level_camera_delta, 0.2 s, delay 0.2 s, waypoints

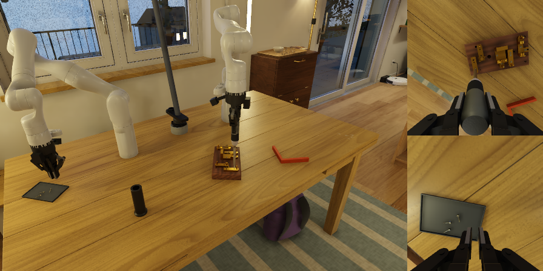R -615 593 813, 0 100 0, 100 0 -4, 10. L 109 443 883, 1 100 -1, 29 1 96, 31. Camera 687, -1 48 88, 100 3 0

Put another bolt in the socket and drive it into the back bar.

R463530492500483502500 L500498500500498500469
